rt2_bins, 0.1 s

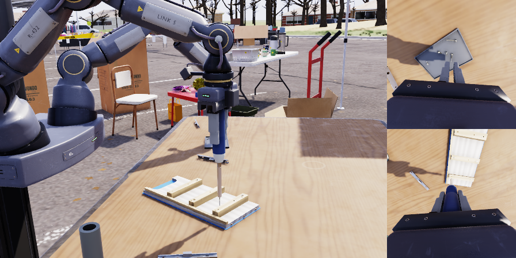R 605 -136 976, -1 0 -100, 31 95 -1, 30. L 508 498 814, -1 0 -100, 44 90 0, 9. Base. Camera 738 -965 1231, -22 94 -27, 98 22 -4

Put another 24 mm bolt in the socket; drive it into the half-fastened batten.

0 128 128 128 128 128 128 255 128 128 128 128 128 128 234 128 128 128
